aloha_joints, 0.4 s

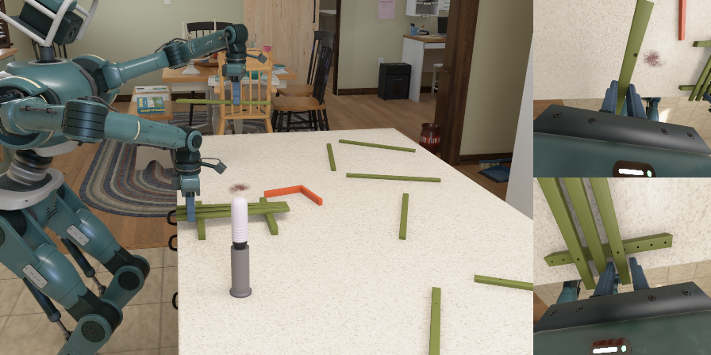R joints 99 37 -115 101 -86 70 -137, 459 -166 38, 0 0 -100, 31 -95 0, 27. L joints 105 43 -86 79 -81 107 -142, 521 265 261, 0 0 -100, 0 -100 0, 17. Torso joints 300. Base. Camera 794 -1459 622, -9 94 -34, 99 10 0
[1.841, 0.745, -1.496, 1.376, -1.422, 1.864, -2.478, 0.15, 1.733, 0.652, -2.007, 1.760, -1.501, 1.221, -2.389, 0.24, 0.300, 0.000, 0.000, 0.000]

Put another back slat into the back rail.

[1.841, 0.745, -1.496, 1.376, -1.422, 1.865, -2.478, 0.00, 1.789, 0.662, -1.967, 1.767, -1.440, 1.295, -2.406, 0.32, 0.300, 0.000, 0.000, 0.000]
